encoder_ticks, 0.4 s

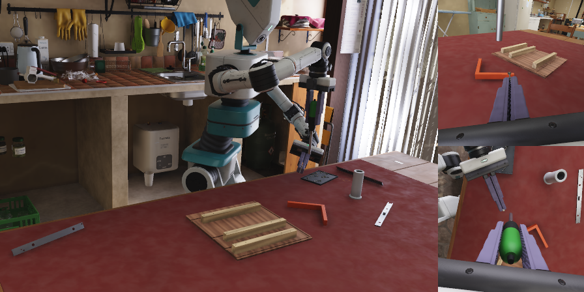R joints 107 48 -83 111 -73 104 1, 403 -207 295, 1 -1 -100, 89 -45 1, 30. L joints 42 21 -77 92 -68 23 -55, 376 -189 93, 1 -97 -23, -97 -6 24, 2. Torso joints 345. Base. Camera 589 -1949 702, -29 91 -29, 95 31 5
3262,2598,1103,3306,1217,3234,2064,30,2521,2287,1177,3099,1271,2315,1423,2,345,0,0,2048

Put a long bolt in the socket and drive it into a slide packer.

3263,2646,1123,3375,1243,3242,2050,0,2374,2209,1328,3021,1342,2412,1078,4,345,0,0,2048
